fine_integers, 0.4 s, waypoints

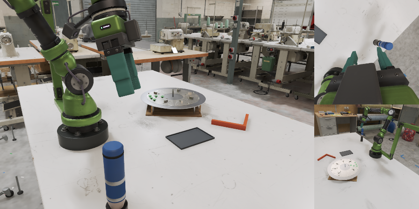R 12 -358 278, 13 -28 -95, -60 -78 15, 60. Camera -172 -743 401, 51 79 -35, 84 -54 1
1200,-35785,27832,27467,-9058,3078,6033

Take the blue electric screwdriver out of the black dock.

-6591,-44021,24368,26282,-14291,3628,6033
